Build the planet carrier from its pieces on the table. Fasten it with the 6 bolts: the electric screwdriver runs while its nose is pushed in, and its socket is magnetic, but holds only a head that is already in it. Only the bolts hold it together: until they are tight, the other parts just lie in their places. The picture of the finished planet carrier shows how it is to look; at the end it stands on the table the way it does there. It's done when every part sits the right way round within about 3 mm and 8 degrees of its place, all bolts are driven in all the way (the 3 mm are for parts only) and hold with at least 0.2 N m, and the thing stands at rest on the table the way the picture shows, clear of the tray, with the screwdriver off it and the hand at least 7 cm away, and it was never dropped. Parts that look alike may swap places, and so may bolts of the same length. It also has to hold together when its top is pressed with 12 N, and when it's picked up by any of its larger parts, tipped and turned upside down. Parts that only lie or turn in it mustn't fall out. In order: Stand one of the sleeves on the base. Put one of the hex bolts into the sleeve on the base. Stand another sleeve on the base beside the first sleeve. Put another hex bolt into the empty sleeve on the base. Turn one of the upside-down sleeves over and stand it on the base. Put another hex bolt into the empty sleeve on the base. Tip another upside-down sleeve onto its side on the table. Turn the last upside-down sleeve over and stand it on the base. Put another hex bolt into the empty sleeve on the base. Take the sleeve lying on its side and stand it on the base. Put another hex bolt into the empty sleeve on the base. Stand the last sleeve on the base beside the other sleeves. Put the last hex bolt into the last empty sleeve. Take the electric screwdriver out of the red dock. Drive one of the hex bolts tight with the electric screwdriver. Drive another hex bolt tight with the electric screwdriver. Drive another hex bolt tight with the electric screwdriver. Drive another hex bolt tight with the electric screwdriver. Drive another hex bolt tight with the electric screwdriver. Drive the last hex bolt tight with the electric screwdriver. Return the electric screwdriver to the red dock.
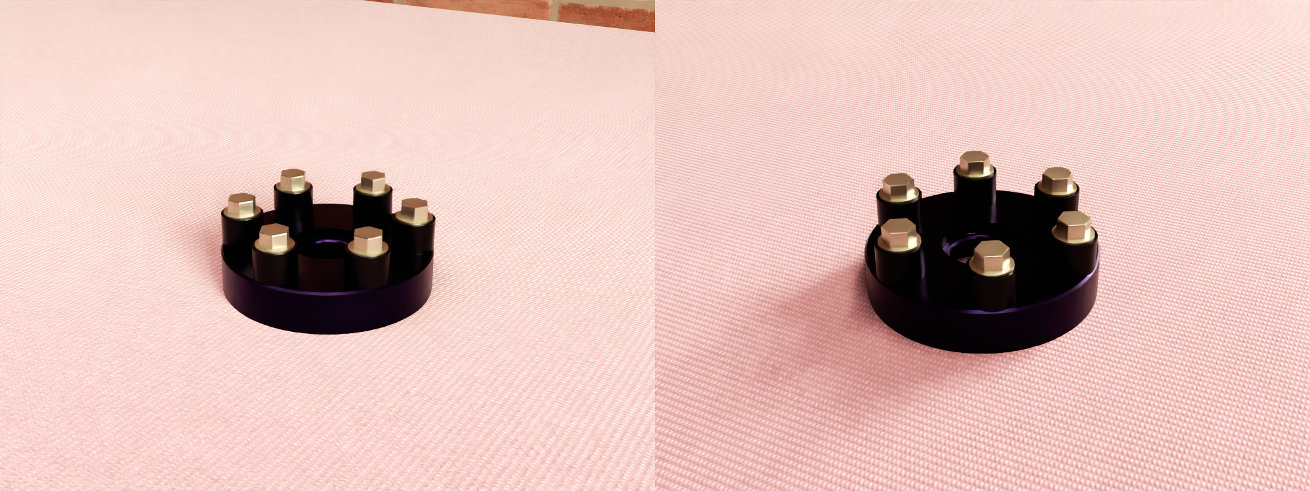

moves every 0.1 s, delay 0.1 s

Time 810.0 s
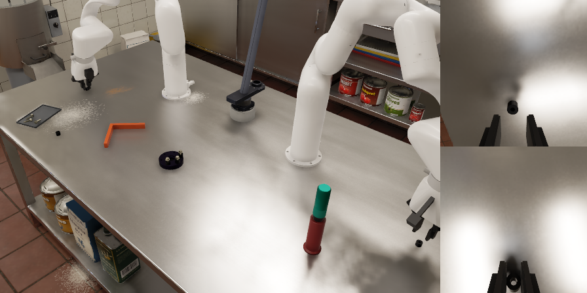C537 R355706647483596523579499561015e434574642 L641698436500600500439500579029e607579516

R499502502485500489500
R499502502485500490500
R499503500485500490500
R499503500486500490500
R499503500487500491500
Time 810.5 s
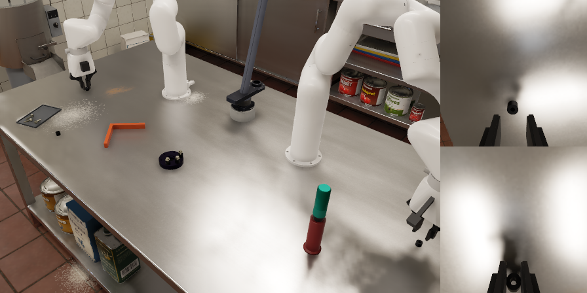C537 R355707648500600500579500561015e430575644 L641698436500600500439500579029e607579516

R499503501490500492500
R499503500492500494500
R499501499495500497514
R500501500498500499512
hold
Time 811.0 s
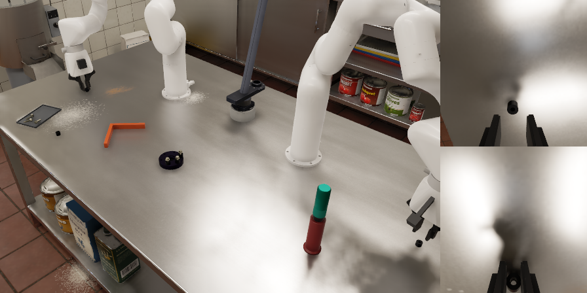C537 R354708647512598484579500562015e424578647 L641698436500600500439500579029e607579516

hold
hold
hold
hold
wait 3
R500499500501500501500
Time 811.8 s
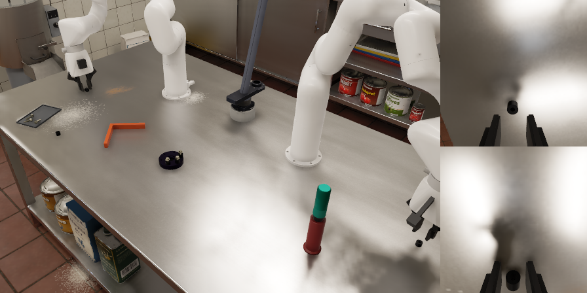C537 R354708648513598483579500562027e424578647 L641698436500600500439500579029e607579516

R500498500504500503500
R500498500508500505500
R501498500511500508500
R501498500514500510500
R501497500515500511500
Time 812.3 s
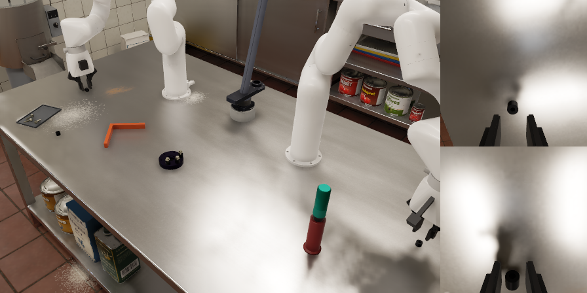C537 R355707648504600495579500561027e428576645 L641698436500600500439500579029e607579516

R501498498515500511500
R501498498515500511500
R502498496515500511500
R502498497515500511500
R502499497515500511500
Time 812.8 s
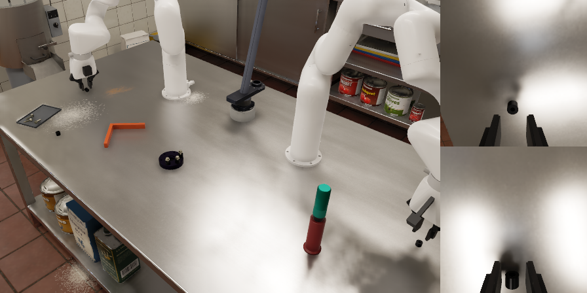C537 R355706647484596521579500561027e434574642 L641698436500600500439500579029e607579516

R501499499515500511500
R501500498515500511500
R500500499516500511500
R501501499516500511500
R500500498516500511500
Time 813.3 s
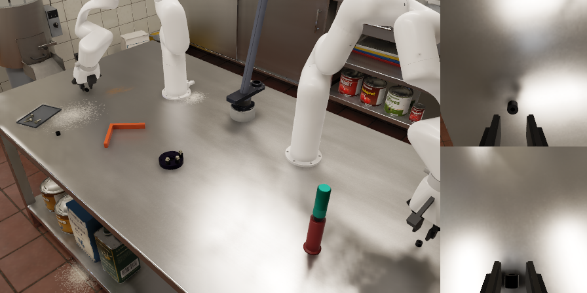C537 R356706646465582545579500561027e434574639 L641698436500600500439500579029e607579516

R500500498515500511500
R501500497516500511500
R502500498515500511500
R501501497513500509500
R501501499510500507500
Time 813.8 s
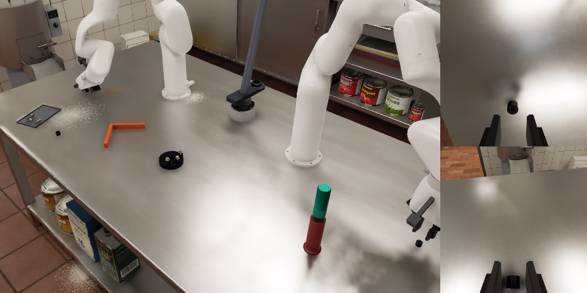C537 R356706645450560563579500562027e429577631 L641698436500600500439500579029e607579516

R501502498508500505500e488507490
R501502500505500504500
hold
hold
R500500499
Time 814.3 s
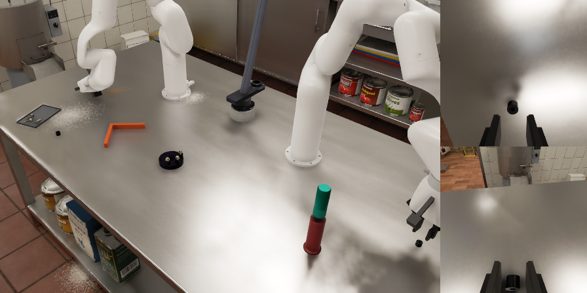C537 R356707645446550568579501562027e425580626 L641698436500600500439500579029e607579516

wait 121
R500498500501500500500
R500491498
R500485493
R502481482500498500500
R504482470500497499500
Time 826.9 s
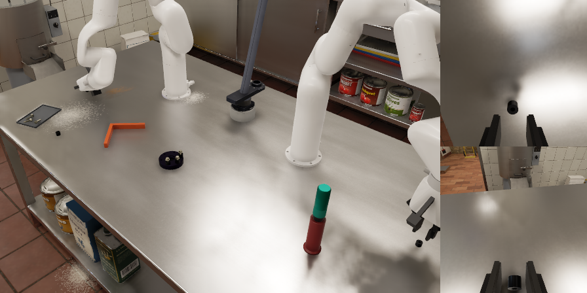C537 R356704644446550568579500562027e427578627 L641698436500600500439500579029e607579516

R505481459500495500500
R504481452500495500504
R505483447500495500500
R503486445500495500500
R503489444500494500496
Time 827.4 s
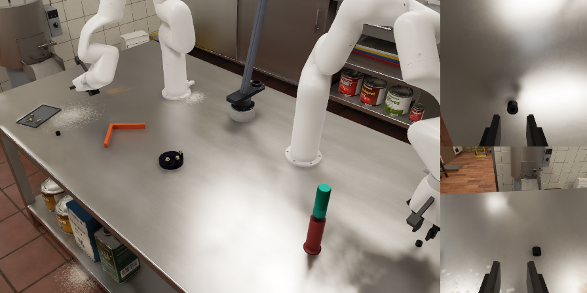C537 R359694623441550563573500568032e436575627 L641698436500600500439500579029e607579516

R503492443500494500500
R503496443500494500500
R504499445501494500500
R503500445501494500500
R503501444500494500500
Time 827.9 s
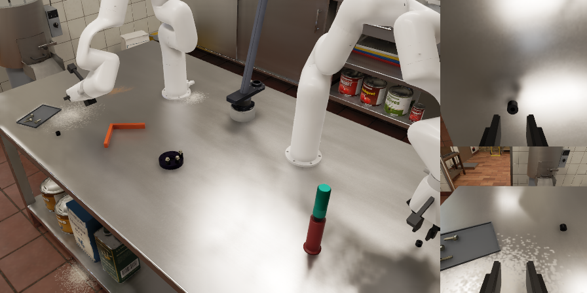C537 R362691594435550557566500576028e435578619 L641698436500600500439500579029e607579516

R502504445500494500500
R503508447500494500504
R503511450500494500500
R503512454500495501500
R503514463500496500497
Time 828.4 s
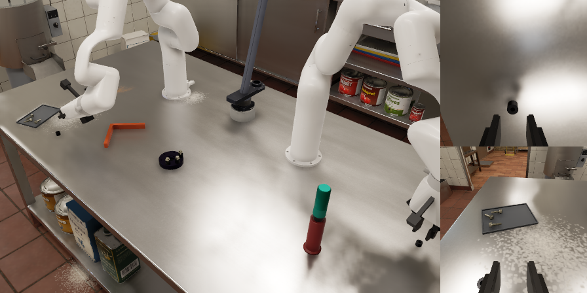C537 R364693566429550550557500582033e430586606 L641698436500600500439500579029e607579516

R503514472500497500500
R500512484
R500510493
hold
R500502499499499500500
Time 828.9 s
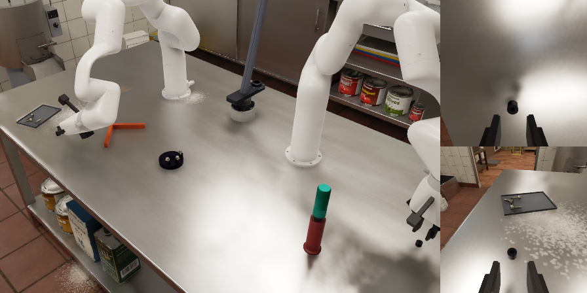C537 R365700554427550547554499584030e428593597 L641698436500600500439500579029e607579516

R501500500
hold
hold
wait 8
R499500500
R495503503
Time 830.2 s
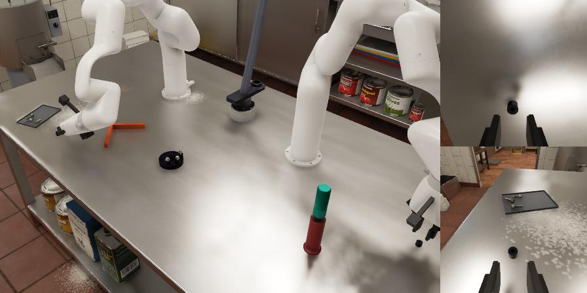C537 R365700554427550546553500585030e428593597 L641698436500600500439500579029e607579516

R491506506
R486508510
R485508510
R484507510e490503503
R487508508
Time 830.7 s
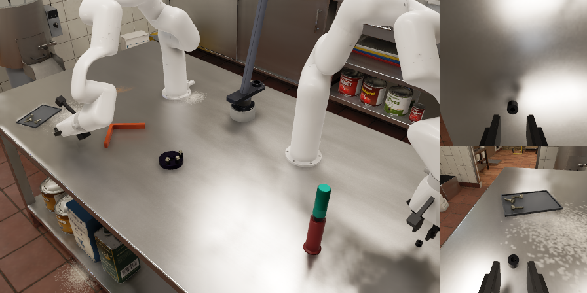C537 R360703557427550546554500584030e426594598 L641698436500600500439500579029e607579516

R491507505
R493507505
R493505506
R495505504
R497503501
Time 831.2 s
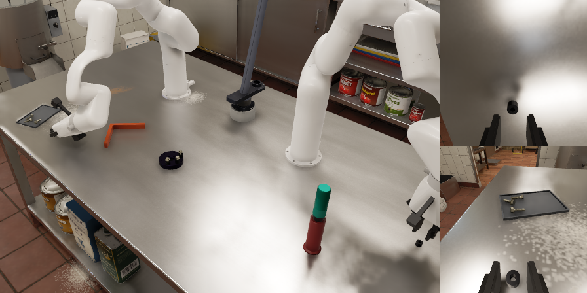C537 R355706560427550546554500584030e423596598 L641698436500600500439500579029e607579516

hold
hold
R500500500500500500478
hold
hold
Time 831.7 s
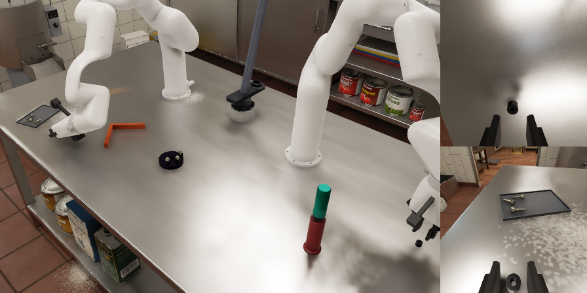C537 R354707560427550546553500585029e422596598 L641698436500600500439500579029e607579516

hold
hold
hold
hold
hold
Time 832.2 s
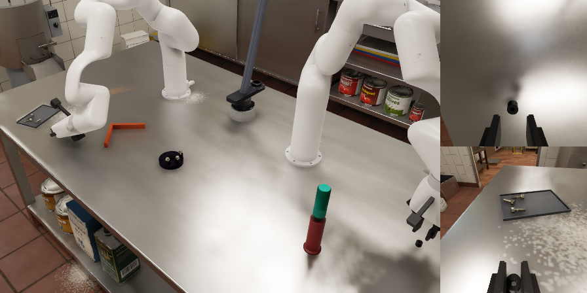C537 R354707560427550546553500585015e422596598 L641698436500600500439500579029e607579516

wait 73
R500499501499500497500
R499497501496500494500
R498496502493500490500
R497496501491500487500
R497498503491500485500
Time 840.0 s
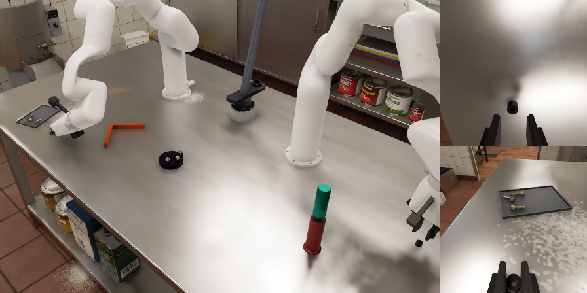C537 R354706560431558544553500585015e422593602 L641698436500600500439500579029e607579516

R497499502490500484500
R498498502489500484500
R497497501489500484500
R497498501489500484500
R497500502489500483500
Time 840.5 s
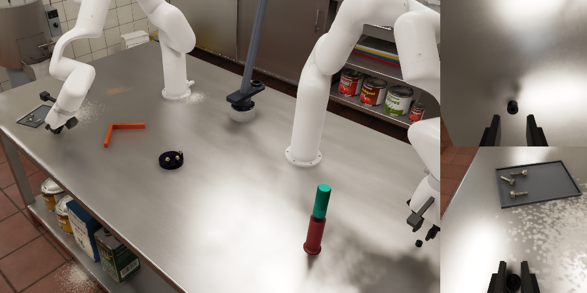C537 R353705561449580532553500585015e420587612 L641698436500600500439500579029e607579516

R497501502489500484500
R497501501489500484500
R497500501489500484500
R496500502489500484500
R498502501489500484500
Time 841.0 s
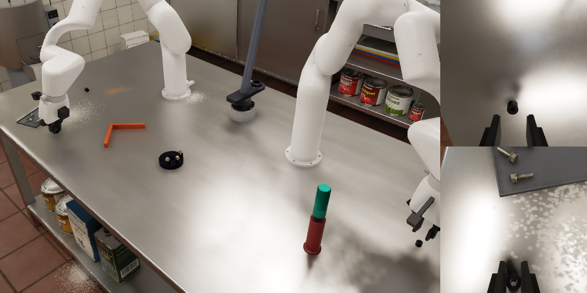C537 R351705562475595516553500585015e416586621 L641698436500600500439500579029e607579516

R498503500490500484500e482508519
R498503500490500483500
R498504502490500484500
R499504501490500486500
R500503500491501488500
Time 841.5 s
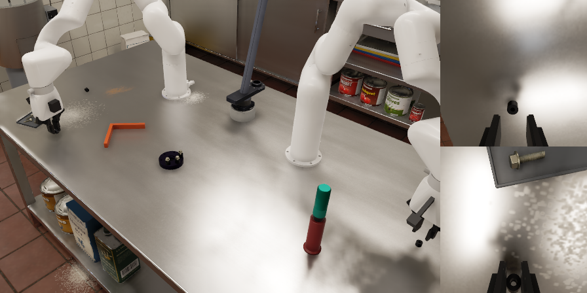C537 R350706562503600499553499585015e408590630 L641698436500600500439500579029e607579516

R500502500494501490500
R500501500496500493515
R501501500498499496512
R499500501499500499500
hold
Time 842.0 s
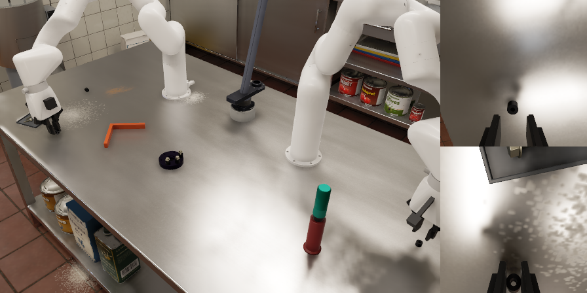C537 R350707562517598489553500585015e403593634 L641698436500600500439500579029e607579516

hold
hold
hold
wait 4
R500500500502500503500
R501499500504500506500
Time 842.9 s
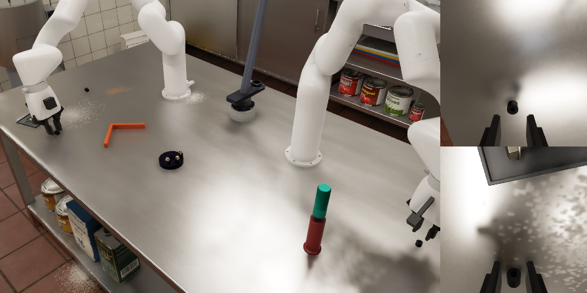C537 R350707562518598489553500585027e403593635 L641698436500600500439500579029e607579516

R501498499506500510500
R500498501509500513500
R501498499510500514500
R502497499510500515500
R501497500510500516500
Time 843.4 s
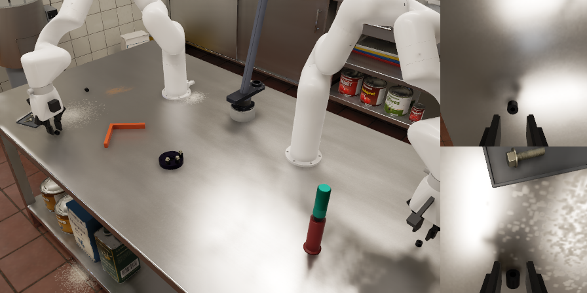C537 R351707562500600501553499585027e409589629 L641698436500600500439500579029e607579516

R502498499510500516500
R503499497511499516500
R502500499511500516500
R503500499511500516500
R503499499511500516500
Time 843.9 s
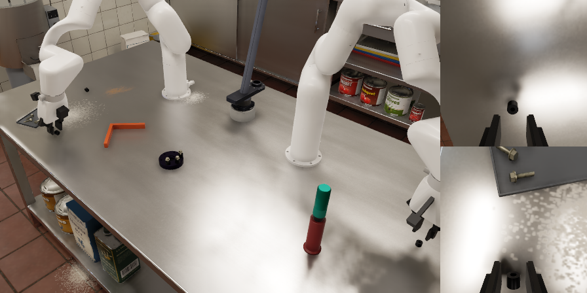C537 R351706562473595518553500585027e417586620 L641698436500600500439500579029e607579516

R502499498511500517500e507503483
R502500498511500516500
R502500499511500516500
R502499498511500516500
R502500498511500516500
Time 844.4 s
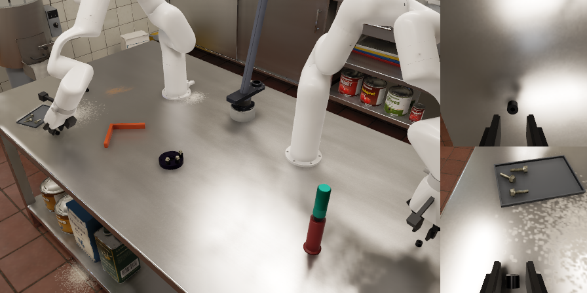C537 R352706561448579533554500584027e421588611 L641698436500600500439500579029e607579516

R502501499511500516500
R502501499509500515500
R502502499508499512500
R500501500506500509500
R501502499505500507500
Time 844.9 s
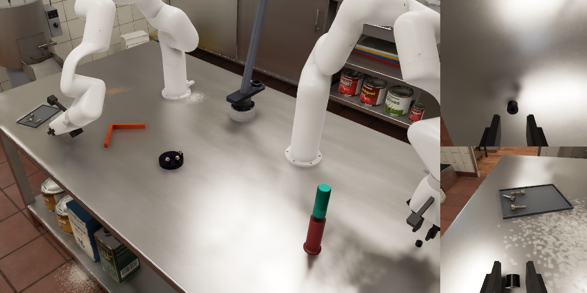C537 R353706561430556544553500585027e423593601 L641698436500600500439500579029e607579516

hold
R500500501
hold
hold
hold
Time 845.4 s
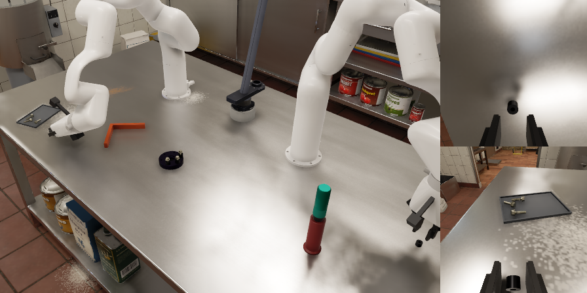C537 R353706560427550546553500585027e424595598 L641698436500600500439500579029e607579516

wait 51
R500500500500500500484
hold
hold
hold
hold
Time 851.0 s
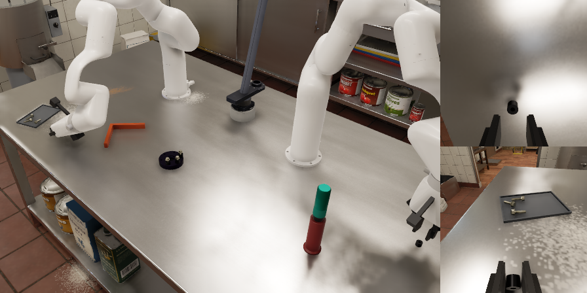C537 R353706561427550546553500585016e424595598 L641698436500600500439500579029e607579516

hold
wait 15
R500498500
R500492501
R502484500
R508477496499500498500
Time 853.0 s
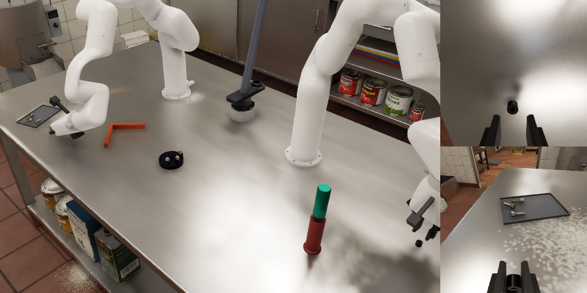C537 R353704561426550546553500585016e424595598 L641698436500600500439500579029e607579516

R519474492497500495500
R531473486495500492500
R541476482494501489500
R547481478493501488500
R548485477492501487500
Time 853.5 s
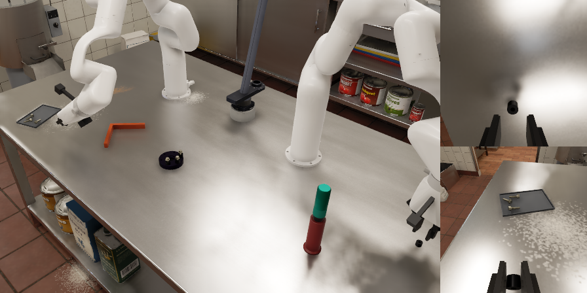C537 R367691555433562542553500585016e431585606 L641698436500600500439500579029e607579516

R550489479491500487500
R551489481491500487500
R551492481492500486500
R550494479492501486500
R550497478492501486500
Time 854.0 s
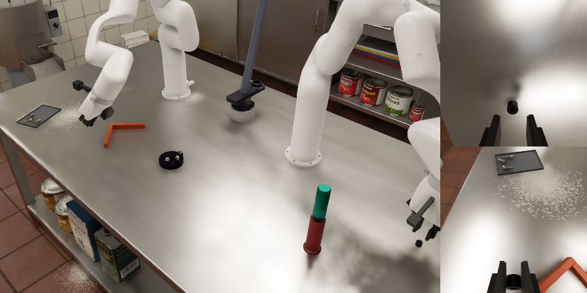C537 R394686545450581531553500585016e439579614 L641698436500600500439500579029e607579516

R551499477491500486500
R553501475491500486500
R551503476491500486500e500500501
R552505476491500486500
R551507478491500486500
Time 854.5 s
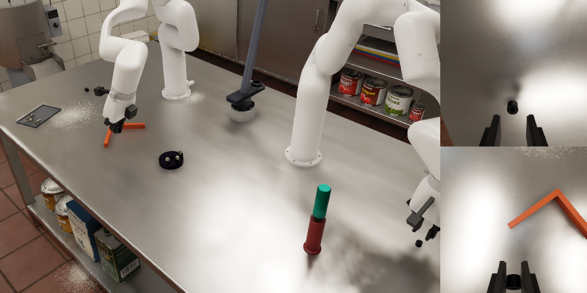C537 R420686533471594518553500585016e443577616 L641698436500600500439500579029e607579516

R551510479492500486500
R549512480492500486500
R547514481492500487500
R542514483492500489500
R534515486494500491500
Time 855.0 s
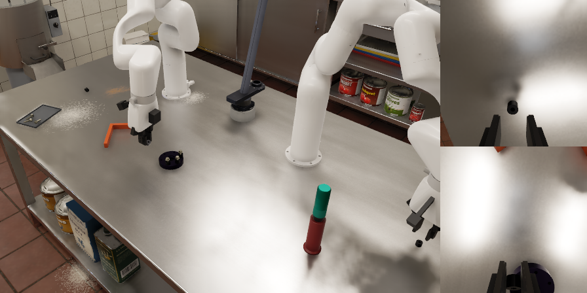C537 R445691524493600505553499585016e443578614 L641698436500600500439500579029e607579516

R524514490495500493500
R513514495
R507511498
hold
hold
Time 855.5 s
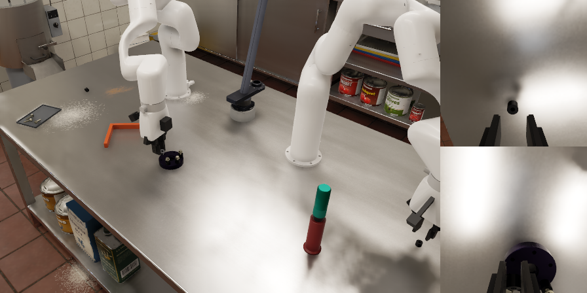C537 R455697520501600500553500585016e441581609 L641698436500600500439500579029e607579516

hold
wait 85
R500504500
R499509500
R499512500
R499510499
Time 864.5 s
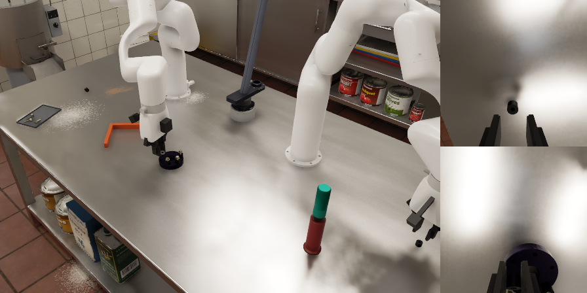C537 R454699520501600500553500585016e440581608 L641698436500600500439500579029e607579516

R500507499
R500506499
R500504499
R500503501
R498502501
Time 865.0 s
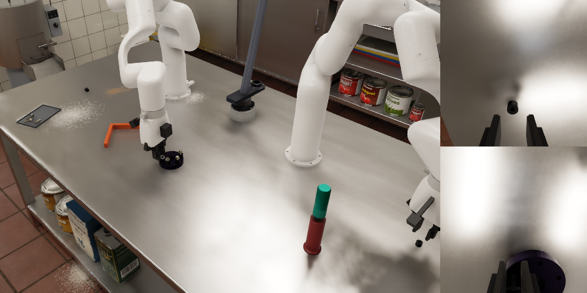C537 R454703520501600500553500585016e439583606 L641698436500600500439500579029e607579516

R498503502
R498503502
R498503503500500500515
R498503503500500500507
hold
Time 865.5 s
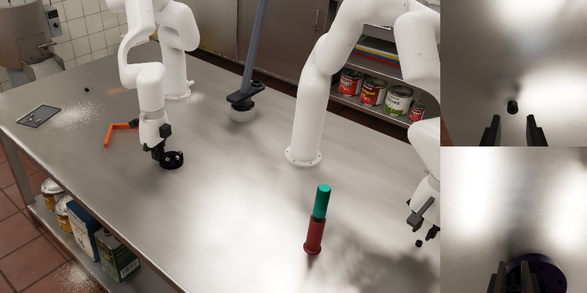C537 R453704520501600499553500585016e439583606 L641698436500600500439500579029e607579516

hold
hold
hold
hold
hold
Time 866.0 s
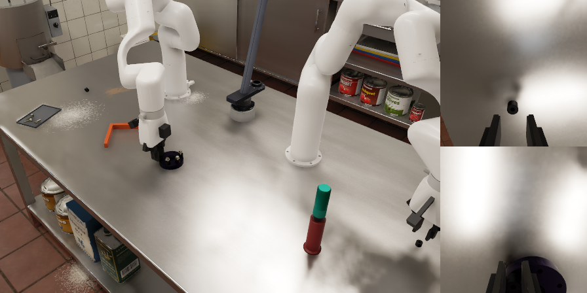C537 R453704521501600499553500585021e439583606 L641698436500600500439500579029e607579516

hold
hold
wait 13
R500499500
R500494500
R500487501
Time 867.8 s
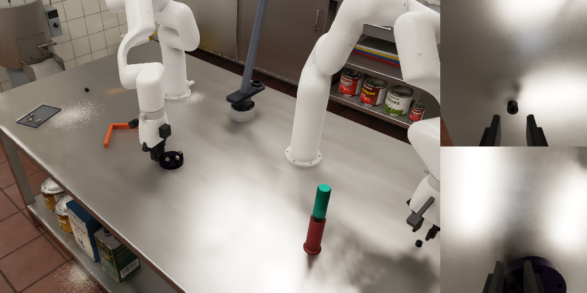C537 R453704521501600499553500585023e439583606 L641698436500600500439500579029e607579516

R498478502500501500500
R495472504500503499500
R483473507499507498500
R471478514498510497500
R460484520497514496500
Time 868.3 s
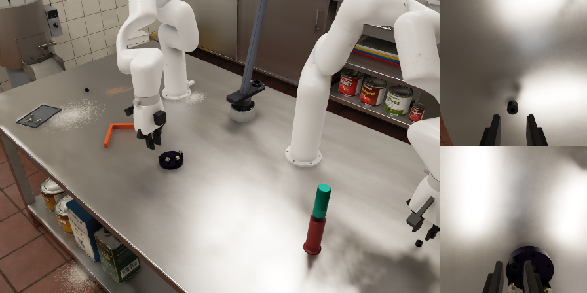C537 R449692523503600498559500581023e442578614 L641698436500600500439500579029e607579516

R456486522496516495500
R452488524496517495500
R452490524496517496503
R453491524496517496500
R450493526495518496500
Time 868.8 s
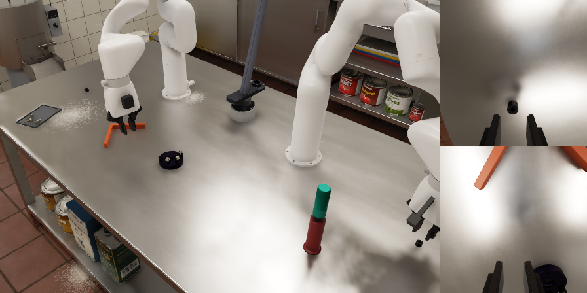C537 R426686534508599489579500561023e448573627 L641698436500600500439500579029e607579516

R449495526495517497497
R451496526495517497500
R450497526494518498500
R450497526494518498500
R454498526494516498500
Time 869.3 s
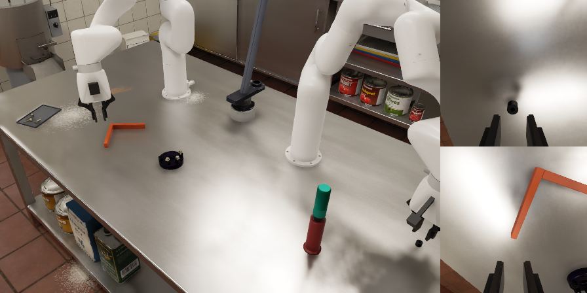C537 R399683547509597476594500533021e450572633 L641698436500600500439500579029e607579516

R449497529494518499500
R453499526494517500500
R450500525494517500500
R451502524494517500503
R449503525494518500503
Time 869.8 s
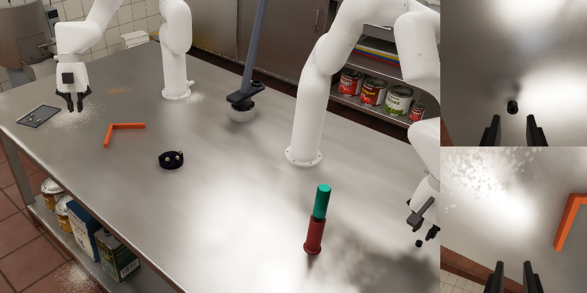C537 R373683560501593464600500503021e446572634 L641698436500600500439500579029e607579516

R451504524494517501503
R452505525494517501495
R455507524494517502500
R454509525494517502495e475507502
R453511525494517503506
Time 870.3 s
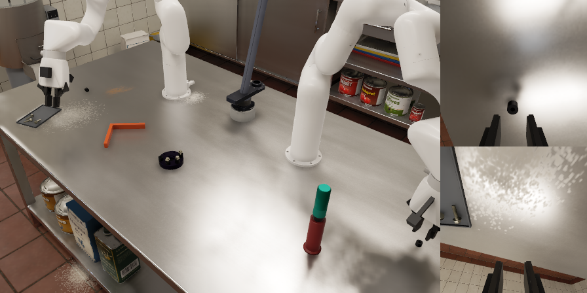C537 R348685573488589456596499472020e435574633 L641698436500600500439500579029e607579516

R452511526494517503500
R454512524495517503500
R455512523496516503500
R465513516496512503500
R472514513497509503500
